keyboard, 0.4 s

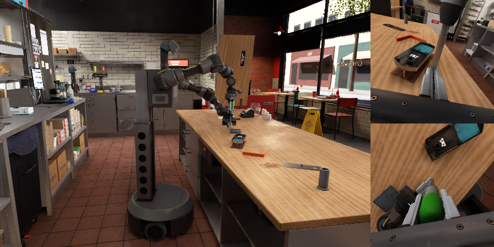R 353 271 1953, 2 100 -1, -60 0 -80, 35. L 353 415 1965, -8 22 -97, -100 1 8, 1. Base. Camera 1272, 0 19 98, 100 0 0

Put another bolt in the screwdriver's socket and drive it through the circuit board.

R> e3 x35 L> x1
